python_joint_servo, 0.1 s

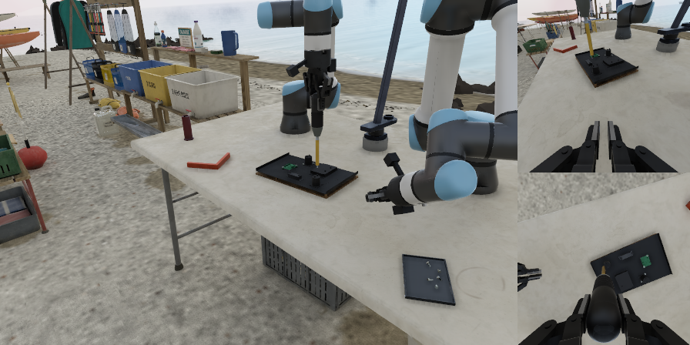R joints 42 21 72 92 90 57, 450 107 303, 0 0 -100, -26 -97 0, 36. L joints -31 18 115 85 54 22, 490 360 91, -22 -82 -53, -95 30 -8, 11. Camera 1263 898 590, -54 -73 -41, -79 61 -6
right.servo_j([0.727, 0.361, 1.254, 1.613, 1.568, 0.988])
right.gripper.move(0.036)
left.servo_j([-0.547, 0.323, 2.014, 1.481, 0.943, 0.377])
left.gripper.move(0.011)

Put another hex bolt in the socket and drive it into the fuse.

right.servo_j([0.675, 0.283, 1.395, 1.672, 1.573, 0.936])
right.gripper.move(0.021)
left.servo_j([-0.560, 0.253, 2.019, 1.673, 1.084, 0.462])
